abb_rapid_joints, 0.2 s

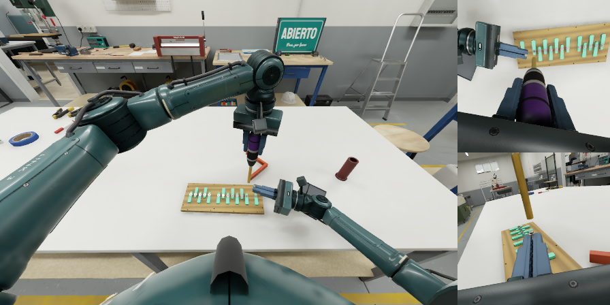R joints 12 40 -37 89 143 -44 70, 450 -99 83, 34 94 -1, 94 -34 3, 2. L joints 90 0 -76 75 86 -103 54, 460 -70 267, 2 -1 -100, 35 94 0, 32. Torso joints 389. Base. Head 0 42. Camera 113 0 563, 74 0 -67, 0 -100 0
T_ROB_R: MoveAbsJ [12.3,39.5,-37.1,88.7,142.7,-43.9,70.4], vmax, fine, tool0;
T_ROB_R: g_MoveTo 1.6;
T_ROB_L: MoveAbsJ [89.8,0.0,-76.3,75.3,85.7,-102.7,54.5], vmax, fine, tool0;
T_ROB_L: g_MoveTo 32.4;
Set_torso [388.5];
Set_base [0.0,0.0,0.0];
Set_head [0.1,42.0];

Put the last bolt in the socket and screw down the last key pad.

T_ROB_R: MoveAbsJ [11.9,37.0,-35.9,88.2,139.8,-43.6,73.1], vmax, fine, tool0;
T_ROB_R: g_MoveTo 0.0;
T_ROB_L: MoveAbsJ [89.8,0.0,-76.4,75.5,85.6,-102.6,54.6], vmax, fine, tool0;
T_ROB_L: g_MoveTo 0.0;
Set_torso [390.1];
Set_base [0.0,-0.1,0.0];
